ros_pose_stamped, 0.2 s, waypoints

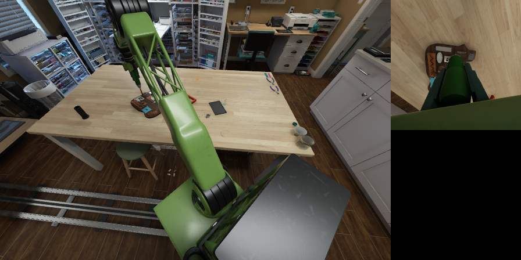R 1008 -121 166, 1 -1 -100, 48 -88 1, 37. Base. Camera -3 146 710, 48 -41 -78, -65 -76 0
pose: {position: {x: 1.0079, y: -0.1215, z: 0.1663}, orientation: {x: 0.968, y: 0.250, z: 0.003, w: 0.004}}
gripper: {position: 0.0370}
base: {forward: 0.0000, left: 0.0000, turn_left: 0.000}

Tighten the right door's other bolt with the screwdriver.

pose: {position: {x: 1.0084, y: -0.1217, z: 0.1597}, orientation: {x: 0.968, y: 0.249, z: 0.003, w: 0.004}}
gripper: {position: 0.0287}
base: {forward: 0.0001, left: 0.0001, turn_left: 0.000}
